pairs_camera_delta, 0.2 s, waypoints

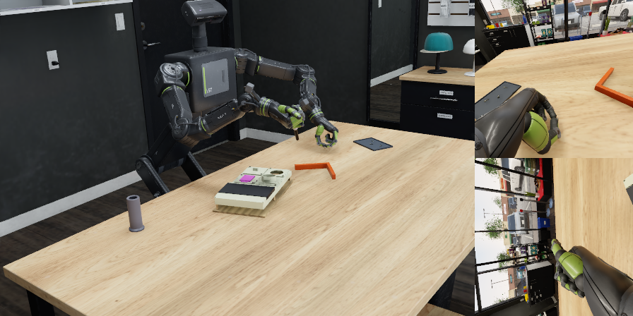R 236 -164 1784, 94 -28 -18, 15 84 -52, 0, tips 57 99 78, 22 32 66, 5 28 63, -11 27 62, -28 38 71. L 362 -39 2243, -14 98 -14, -90 -7 43, 0, tips 18 -39 106, 19 -51 108, 7 -44 67, -10 -41 60, -22 -41 54. Base. Camera 731, -6 -94 -32

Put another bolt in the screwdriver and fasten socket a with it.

R: position x=+0 y=+0 z=+0 rotation rx=+0.2 ry=-0.1 rz=+0.2 thumb thumb_x=+1 thumb_y=+0 thumb_z=+0 index index_x=+0 index_y=+3 index_z=-4 middle middle_x=+0 middle_y=+5 middle_z=-5 ring ring_x=+0 ring_y=+3 ring_z=-5 little little_x=+0 little_y=+0 little_z=-2 | L: position x=+31 y=+0 z=+46 rotation rx=+7.0 ry=+5.1 rz=-3.2 thumb thumb_x=+0 thumb_y=-3 thumb_z=-1 index index_x=+1 index_y=+2 index_z=-2 middle middle_x=+0 middle_y=+0 middle_z=+0 ring ring_x=+0 ring_y=+1 ring_z=+1 little little_x=+0 little_y=+0 little_z=+0 | base forward=+1 left=+0 turn_left=+0.0
